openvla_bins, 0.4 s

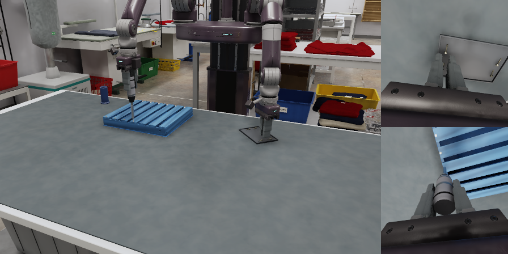R -241 -163 1292, -1 92 38, 47 -33 82, 33. L 288 24 1246, 0 92 39, -32 -37 87, 12. Base. Camera 532, 0 -92 -38

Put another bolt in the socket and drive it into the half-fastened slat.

130 129 127 128 128 128 0 128 128 128 128 128 128 32 128 128 128
